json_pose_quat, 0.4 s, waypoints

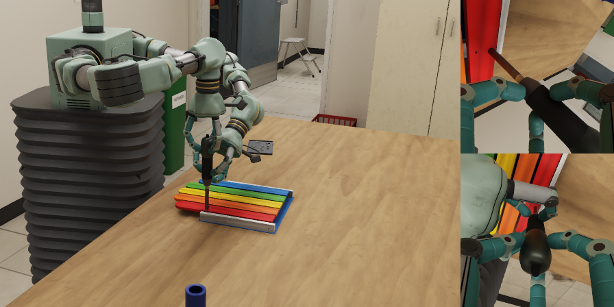R 417 -272 967, 0 -1 -100, -33 -94 1, 28, tips 0 -24 144, 18 10 143, -17 11 143. L 418 -268 885, -38 -71 -59, 63 -67 40, 30, tips 0 24 132, 20 -11 132, -19 -12 132. Base. Camera 621 -1565 1421, -10 94 -34, 99 12 2
{"right": {"position": [0.417, -0.272, 0.967], "rotation": [0.003, 0.986, -0.167, 0.002], "gripper": 0.028, "thumb": [0.000, -0.024, 0.144], "index": [0.018, 0.010, 0.143], "middle": [-0.017, 0.011, 0.143]}, "left": {"position": [0.418, -0.268, 0.885], "rotation": [0.323, 0.857, 0.247, -0.315], "gripper": 0.030, "thumb": [0.000, 0.024, 0.132], "index": [0.020, -0.011, 0.132], "middle": [-0.019, -0.012, 0.132]}, "base": [0.000, 0.000, 0.000]}

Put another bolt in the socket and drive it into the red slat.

{"right": {"position": [0.417, -0.272, 0.961], "rotation": [0.005, 0.986, -0.168, 0.000], "gripper": 0.013, "thumb": [-0.001, -0.011, 0.139], "index": [0.003, 0.001, 0.135], "middle": [-0.001, -0.002, 0.133]}, "left": {"position": [0.417, -0.270, 0.884], "rotation": [0.325, 0.856, 0.246, -0.317], "gripper": 0.015, "thumb": [0.000, 0.016, 0.128], "index": [0.010, -0.005, 0.127], "middle": [-0.011, -0.004, 0.127]}}
